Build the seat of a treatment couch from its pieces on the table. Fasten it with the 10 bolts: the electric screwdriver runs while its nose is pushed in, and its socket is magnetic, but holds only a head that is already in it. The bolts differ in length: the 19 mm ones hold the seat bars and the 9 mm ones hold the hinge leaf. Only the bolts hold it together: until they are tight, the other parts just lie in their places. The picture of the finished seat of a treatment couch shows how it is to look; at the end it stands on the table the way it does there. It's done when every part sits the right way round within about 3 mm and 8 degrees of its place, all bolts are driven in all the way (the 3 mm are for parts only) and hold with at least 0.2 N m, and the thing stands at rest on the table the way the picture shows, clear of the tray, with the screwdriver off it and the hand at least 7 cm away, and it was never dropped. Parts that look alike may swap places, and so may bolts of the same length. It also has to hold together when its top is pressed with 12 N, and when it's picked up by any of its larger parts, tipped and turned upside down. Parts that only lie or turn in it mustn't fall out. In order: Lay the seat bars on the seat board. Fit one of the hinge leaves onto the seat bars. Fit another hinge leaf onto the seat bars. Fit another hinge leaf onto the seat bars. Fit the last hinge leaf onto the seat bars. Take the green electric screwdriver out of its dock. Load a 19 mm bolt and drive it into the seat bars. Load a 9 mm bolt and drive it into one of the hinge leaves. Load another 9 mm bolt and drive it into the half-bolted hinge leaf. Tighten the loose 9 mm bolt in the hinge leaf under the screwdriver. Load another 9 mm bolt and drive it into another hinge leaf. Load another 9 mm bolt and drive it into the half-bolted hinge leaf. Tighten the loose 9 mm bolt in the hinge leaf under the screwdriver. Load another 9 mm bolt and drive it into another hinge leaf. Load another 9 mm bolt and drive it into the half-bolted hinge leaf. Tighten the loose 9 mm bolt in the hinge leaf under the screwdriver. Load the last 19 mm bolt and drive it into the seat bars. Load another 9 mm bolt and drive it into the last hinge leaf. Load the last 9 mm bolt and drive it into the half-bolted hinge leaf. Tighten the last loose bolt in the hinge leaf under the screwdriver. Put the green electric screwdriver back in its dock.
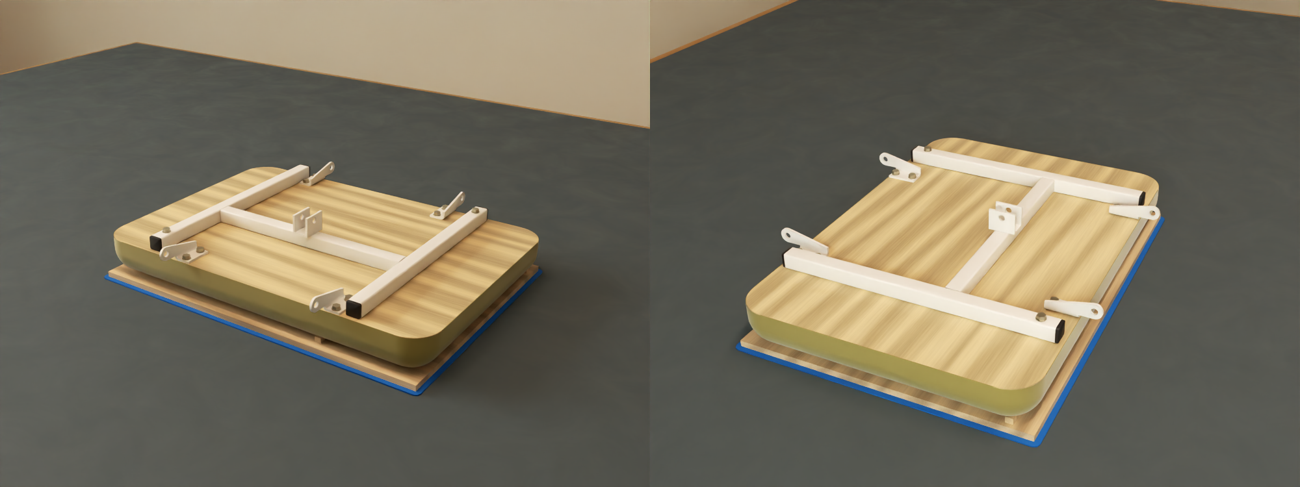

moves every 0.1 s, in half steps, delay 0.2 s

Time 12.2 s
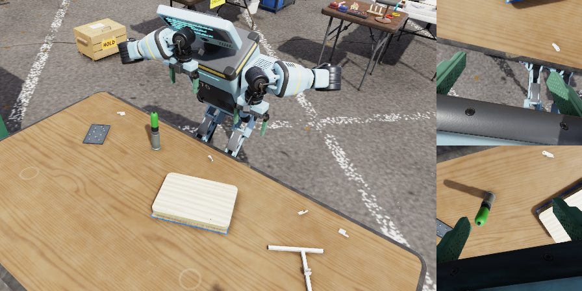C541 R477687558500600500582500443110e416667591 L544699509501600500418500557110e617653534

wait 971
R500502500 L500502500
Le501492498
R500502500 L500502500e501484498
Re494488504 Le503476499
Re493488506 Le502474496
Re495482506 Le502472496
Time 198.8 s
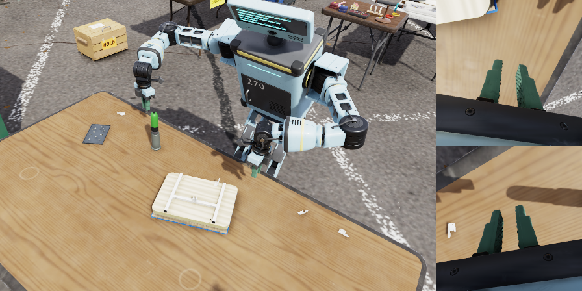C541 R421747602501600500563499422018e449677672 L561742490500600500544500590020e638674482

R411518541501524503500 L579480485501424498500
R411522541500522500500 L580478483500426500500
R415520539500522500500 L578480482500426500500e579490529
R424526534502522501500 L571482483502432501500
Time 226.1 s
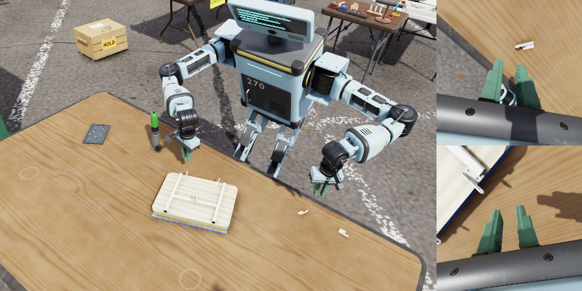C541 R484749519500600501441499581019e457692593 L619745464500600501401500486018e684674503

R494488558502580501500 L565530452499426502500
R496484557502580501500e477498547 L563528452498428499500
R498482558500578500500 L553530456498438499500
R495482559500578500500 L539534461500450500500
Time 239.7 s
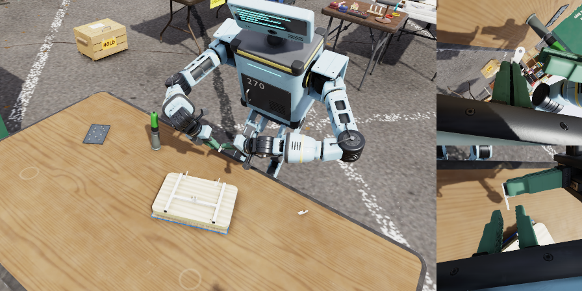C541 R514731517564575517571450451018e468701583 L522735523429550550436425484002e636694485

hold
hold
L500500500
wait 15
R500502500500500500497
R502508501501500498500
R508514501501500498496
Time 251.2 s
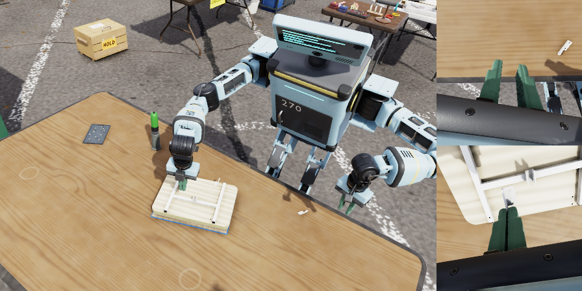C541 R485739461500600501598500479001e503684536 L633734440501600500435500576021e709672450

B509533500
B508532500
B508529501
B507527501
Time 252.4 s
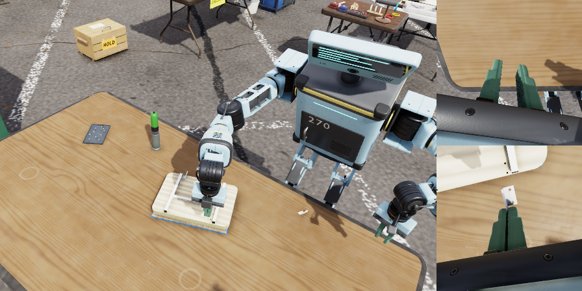C541 R509739433500600501598500479001e526684508 L656734413501600500435500576021e732672423

hold
hold
hold
hold
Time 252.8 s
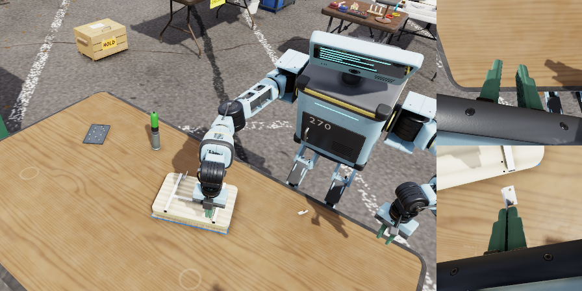C541 R509739433500600501598500479001e526684508 L657734413501600500435501576021e733672422

hold
hold
hold
hold
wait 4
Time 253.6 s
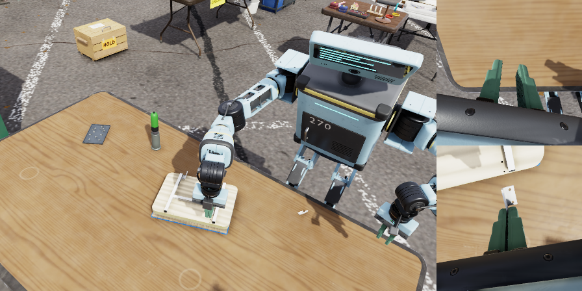C541 R509739433500600501598500479001e526684508 L657734412501600500435500576021e733672422

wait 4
R500504500
R498512499
R496524500
R496536500
R497548501
R499556502
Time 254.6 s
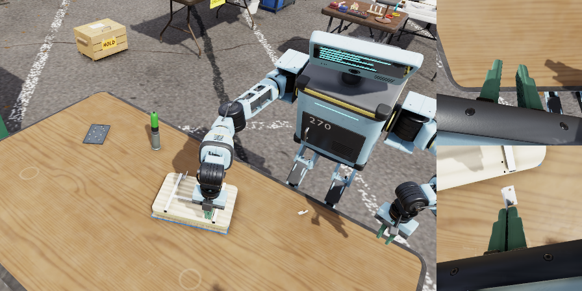C541 R509743433500600501598500479001e527686507 L657734412501600500435500576021e733672422

R497552501
R497540501
R498524499
R498514499
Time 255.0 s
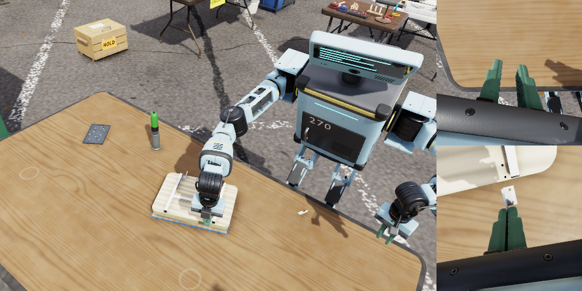C541 R508754433500600501598500479001e530691506 L657734412501600500435500576021e733672422

R498506499
hold
hold
hold
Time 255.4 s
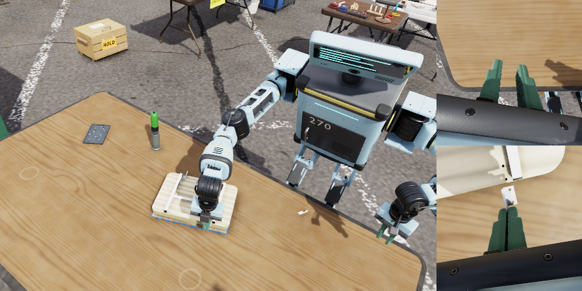C541 R508757433500600501598500479001e531692505 L657734412501600500435500576021e733672422

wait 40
R501500503
R500502504
R500502509
R502502516500502500500
R502504521
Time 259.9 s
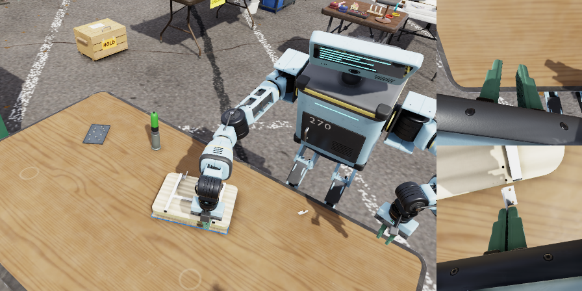C541 R508757433500600501598500479001e529692507 L657734412501600500435500576021e733672422

R501508522
R502510521
R501512513
R498514504
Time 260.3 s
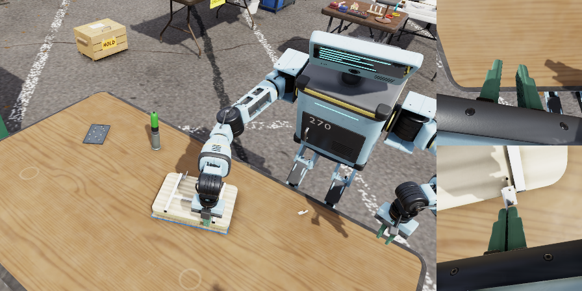C541 R508758437500600501598500478001e525694512 L657734412501600500435500576021e733672422

R500512500
R500508500
R499504502
hold
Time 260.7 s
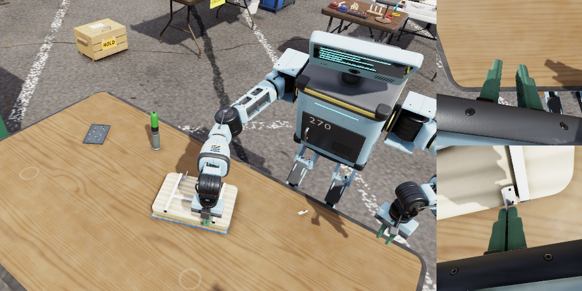C541 R508761439500600501598500478001e525696513 L657734412501600500435500576021e733672422

hold
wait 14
R500500500499502502500
R503500499
hold
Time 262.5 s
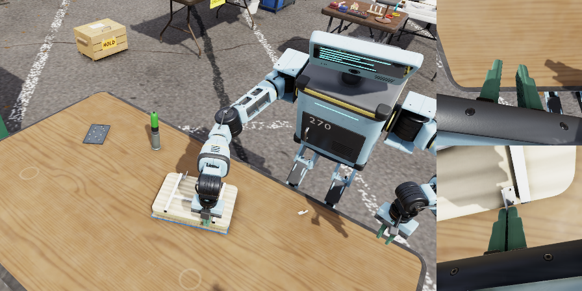C541 R508761439500600501598500478001e524696514 L657734412501600500435500576021e733672422

R503502499
hold
hold
hold
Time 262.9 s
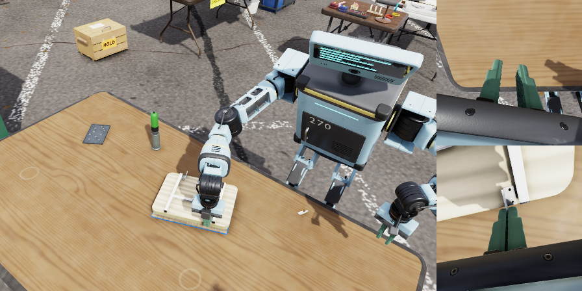C541 R508761439499600500597501477001e524696514 L657734412501600500435500576021e733672422

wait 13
R500502500500500500514
R500502500500500500508
hold
hold
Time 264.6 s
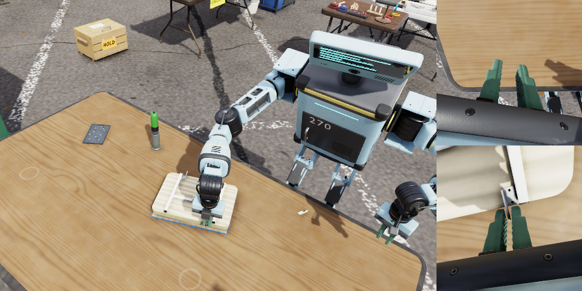C541 R509762439499600501597501478007e525696513 L657734412501600500435500576021e733672422

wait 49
R500498500 L499500502500502500500
R500494500 L496502505500508500500
R499486502 L491504509500516500500
R502478505 L485508519500532500500
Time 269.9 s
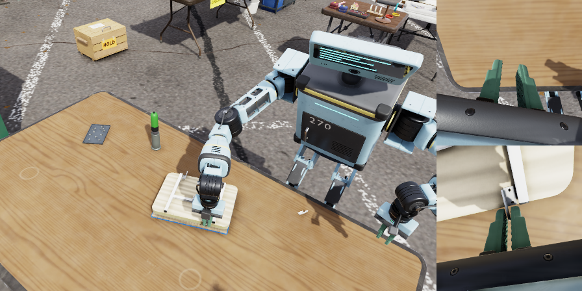C541 R509761439499600501597501478007e524696514 L657734413501600500437500577021e732672422

R503470512500502500505e481482518 L478512530500548500503
R506464531 L473514536500562500500
R508462550501502498505 L467516540500572500494
R513466569501504498500 L463518545500574500500
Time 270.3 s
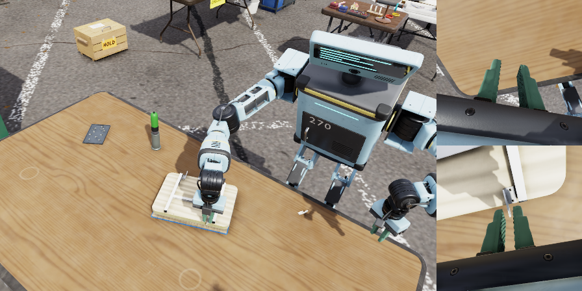C541 R509756441499600501597501477012e522694516 L653736417501600500460500592024e730673421

R516468582500504500503 L460518546500574500500e454504480
R516470591500504500500 L463516545500576500500
R516470592501504498500 L466514542500576500500
R517472593502504496500 L468516543500574500500
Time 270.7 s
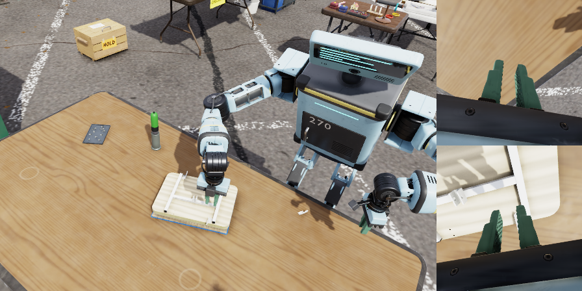C541 R512747459499600500597501474020e510692536 L644740428501600500524500597018e719675416

R522474593501504498500e475484585 L468516543500574500500e452504485
R522472593501504498500 L466518542500574500500
R519470590501504498500 L468518543500574500500
R516470591501506498500 L468520543502576501500
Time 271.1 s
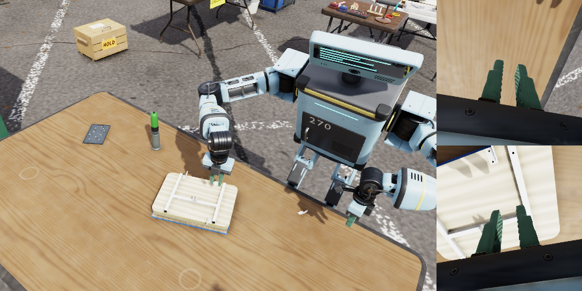C541 R517741480499600500596501471020e504689556 L636744437501600499573500569018e708677412

R516476592 L466522542502576501500
R514480581501504498500 L463520543500574500500e437504494
R511484564 L463516545500574500500
R507490543503502499500 L463514545500574500500
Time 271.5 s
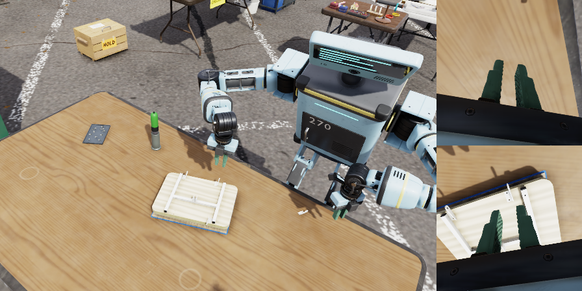C541 R520735499500600500595500468020e503685574 L629748447501600500598500517018e695679411

R506494527 L464516545500576500500
R503498512 L465516544500576500500
R500500504 L467514544502574501500e438500507
L468514543501574503500
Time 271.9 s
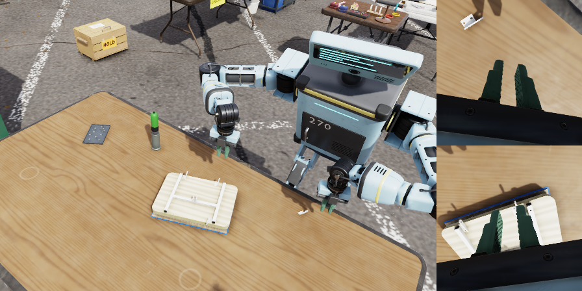C541 R521734506500600501594500467020e504683580 L622751455501600499595499467018e684680411

L469516539499572502500
L473522536500562500500
L477526527500548500500
L484530517500530500500
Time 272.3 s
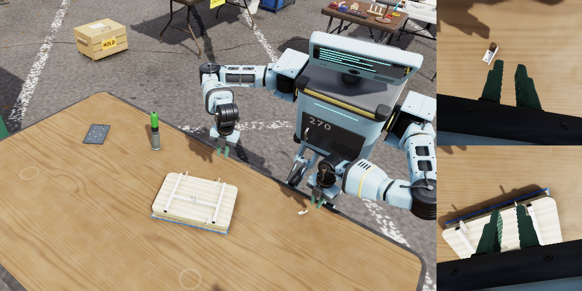C541 R521734506500600501594500467020e504683580 L614755464500600500563500423018e670681413

L491528509500516500500
L496522505
L497514501
hold
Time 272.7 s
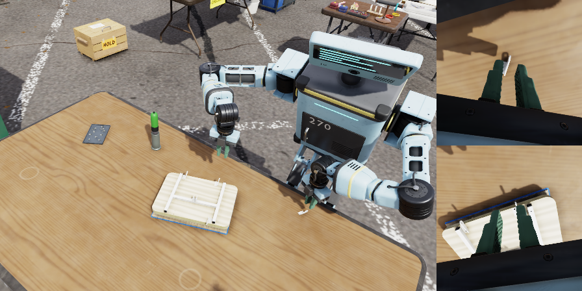C541 R521734506500600501594500467020e504683580 L611762468501600500546499411018e663685415

L500502500
hold
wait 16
L500502500500502500503
L500508500
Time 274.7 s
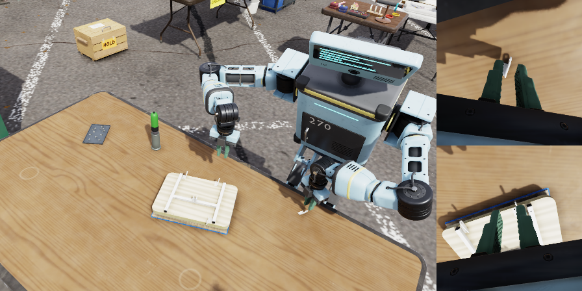C541 R521734506500600501594500467020e504683580 L611762468500600500546500411018e663685415

L499516502500502500493
L500522500
L501526498500502500496
L501526498
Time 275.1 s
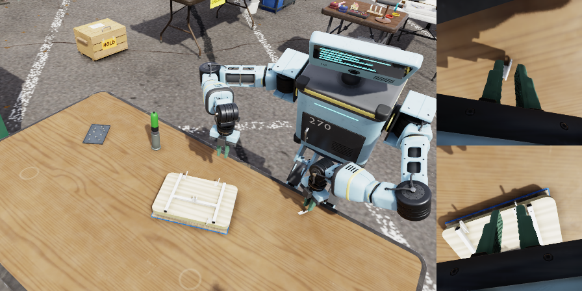C541 R521734506500600501594500467020e504683580 L611766468500600500545500411014e663687416

L503522499
L501514498
L500508500
L500504500
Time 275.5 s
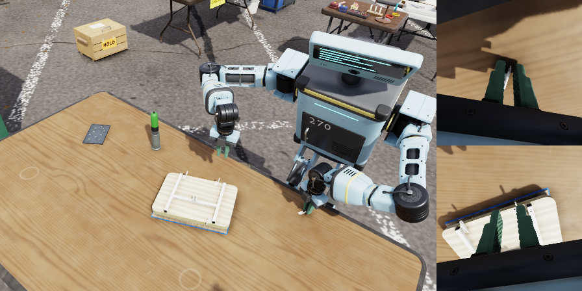C541 R521734506500600501594500467020e504683580 L611770468500600500544500410013e663690416

hold
hold
L500500500500500500487
hold
hold
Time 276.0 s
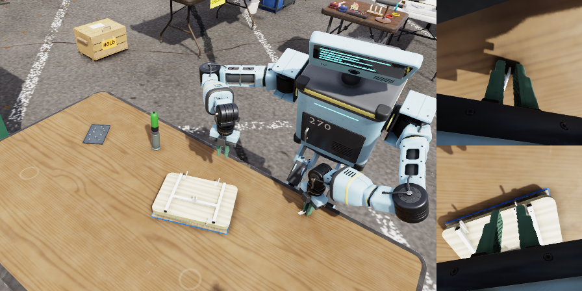C541 R521734506500600501594500467020e504683580 L611771468500600500544500410013e663690416

hold
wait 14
R500498500 L500498500
R500494500 L500494500
R500486500 L500486496500496500500
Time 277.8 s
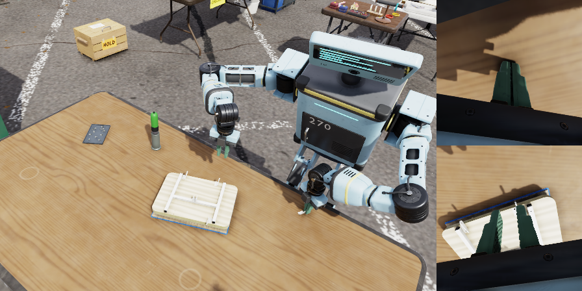C541 R521734506500600501594500467020e504683580 L611771468500600500544500410001e663690416

R500472500 L501472487500486500500e512478492
R500458500 L500460476500472500500
R502442501 L496452459500454500500
R501432503 L495452447500438500500
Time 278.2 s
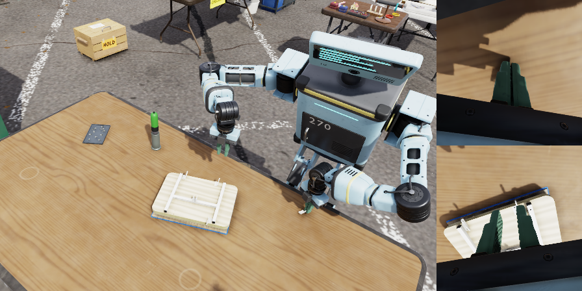C541 R521730506500600501594500467020e504682580 L612767466500600500549500413001e664688416

R499432502 L493454438500428500500
R498442499 L494462434500422500500e541478487
R498458499 L496472430500420500500
R499474502 L494480430500420500500
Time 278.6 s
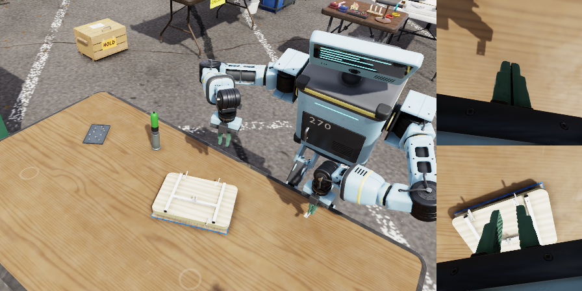C541 R521716506500600501594500467020e503678579 L611757456500600500581500442001e672683413

R500488500 L492490429500422500500
L492494429500422500500e520496496
Re500494504 L494496430500420500500
L496496430498420499500
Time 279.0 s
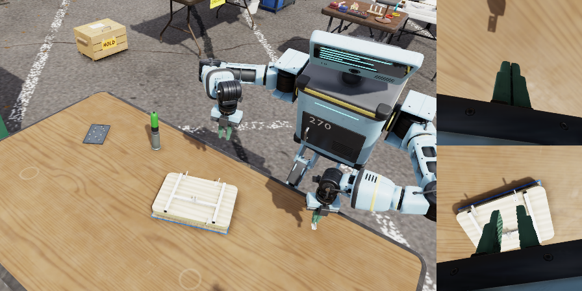C541 R521710506500600501594500467020e503677577 L609752438500600500600500507001e680680411

L497496429498420499500
L496500430500422500500
L494504430500422500500
L496506430500420500500e502502501
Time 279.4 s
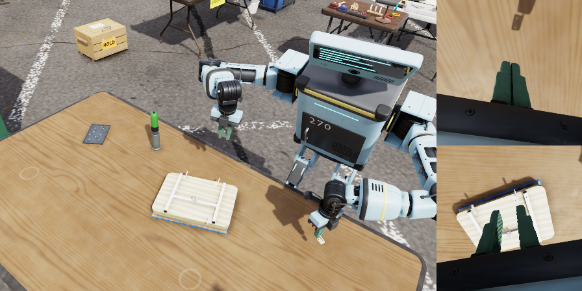C541 R521710506500600501594500467020e503676577 L609751422501600500577500563001e683681411

L494504430497420501500
L492502429497422501500
L493502431500422500500
L493498433500420500500e484498502
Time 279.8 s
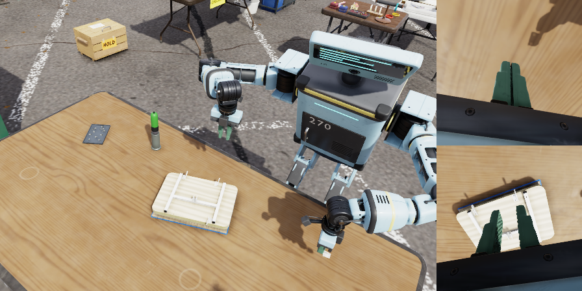C541 R521710506500600501594500467020e503676578 L608752409501600500534500594001e683682411

L493498433500420500500
L491498432498422499500
L494502434500422500500
L500502432499420502500
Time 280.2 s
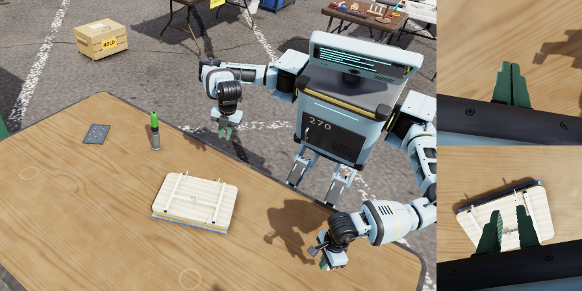C541 R521710506500600501594500467020e503676578 L606752394501600500474500597001e679682411

L500502432497420501500e469498506
L495498432498424499500
L492492439500432500500
R499502502 L493492453500442500500
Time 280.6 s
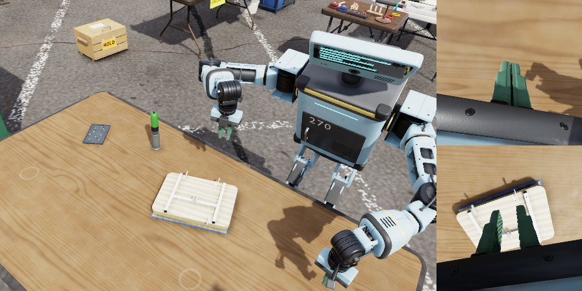C541 R521710506500600501594500467020e503676578 L605752377501600500419500558001e670683413

L496492465498460499500
L499496478498476499500
hold
L501500498
